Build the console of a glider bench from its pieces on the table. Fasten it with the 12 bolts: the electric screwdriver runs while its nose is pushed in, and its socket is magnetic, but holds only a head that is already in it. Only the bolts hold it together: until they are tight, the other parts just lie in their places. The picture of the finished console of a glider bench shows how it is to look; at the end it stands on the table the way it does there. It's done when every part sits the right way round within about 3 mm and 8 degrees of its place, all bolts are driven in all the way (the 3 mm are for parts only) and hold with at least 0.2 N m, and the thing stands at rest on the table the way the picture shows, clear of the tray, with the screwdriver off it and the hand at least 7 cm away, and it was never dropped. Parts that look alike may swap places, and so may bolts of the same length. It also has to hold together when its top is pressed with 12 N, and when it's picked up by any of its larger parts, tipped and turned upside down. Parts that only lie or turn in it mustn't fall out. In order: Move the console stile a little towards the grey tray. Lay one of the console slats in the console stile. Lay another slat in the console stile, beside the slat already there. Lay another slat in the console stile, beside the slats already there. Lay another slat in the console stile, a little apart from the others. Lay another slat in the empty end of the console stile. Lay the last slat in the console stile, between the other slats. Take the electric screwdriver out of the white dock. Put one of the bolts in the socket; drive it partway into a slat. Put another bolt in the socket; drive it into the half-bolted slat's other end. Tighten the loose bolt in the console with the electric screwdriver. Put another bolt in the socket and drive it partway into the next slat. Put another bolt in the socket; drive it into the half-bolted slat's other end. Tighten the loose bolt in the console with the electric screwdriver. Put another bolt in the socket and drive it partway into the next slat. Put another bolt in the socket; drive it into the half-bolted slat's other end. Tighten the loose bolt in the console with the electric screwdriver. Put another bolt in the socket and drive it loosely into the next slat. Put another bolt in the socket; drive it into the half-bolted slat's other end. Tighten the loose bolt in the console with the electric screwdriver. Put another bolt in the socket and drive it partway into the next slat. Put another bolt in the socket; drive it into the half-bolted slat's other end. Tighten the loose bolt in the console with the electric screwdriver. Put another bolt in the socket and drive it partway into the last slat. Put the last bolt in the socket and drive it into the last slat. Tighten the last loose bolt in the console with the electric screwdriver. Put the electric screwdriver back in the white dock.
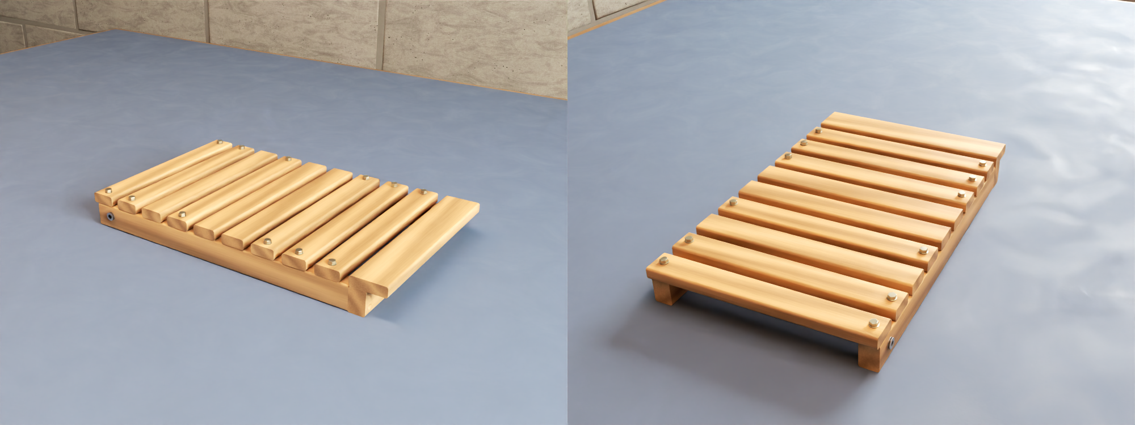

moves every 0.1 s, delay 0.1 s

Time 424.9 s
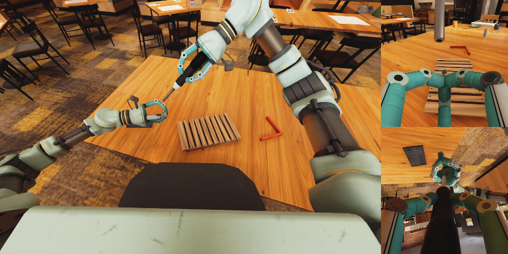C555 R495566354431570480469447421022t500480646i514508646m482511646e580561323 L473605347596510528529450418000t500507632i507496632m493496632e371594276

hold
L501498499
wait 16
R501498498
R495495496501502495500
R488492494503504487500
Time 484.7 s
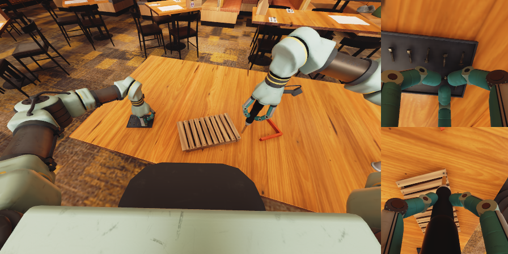C555 R561597336500600501448501415022t500480646i514508646m481511646e620548297 L433651368500600501581500559012t500514632i512493632m488493633e393572313

Rt498523488 L500506499
Rt498523488i481488488 L499504499
Rt498523488
Rt498522488
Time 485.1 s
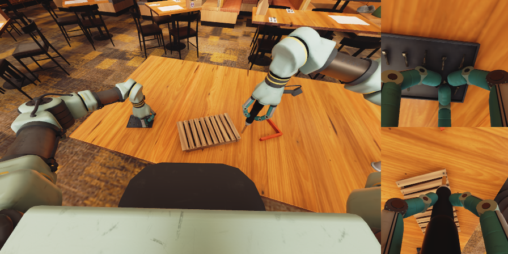C554 R561597336500600502448501415022t500480646i514508646m481511646e620548298 L433652369500600501581499559011t500514632i512493632m488494632e394573313

Rt498522488m525482482 Lt500500501
Rt498522488m526482482 Lt500495501i496502501m504502501
Rt498522488
Rt498522488 L499502498t500496500i496503500
Rt498522488 Lt500496500i496503500m504502500
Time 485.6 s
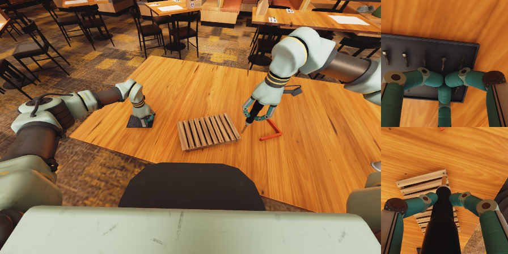C554 R561597336500600502448501415022t500480646i514508646m482511646e620548298 L433652369500600501581499559003t500509632i508495632m492495632e394573313

Rt498522488 Lt500499499i499501499m501501499
Rt498522488m525482483 Lt500498498i497502497m504502497
Rt498522488 Lt500496497i494503495m506503495
Rt498522488m525482482
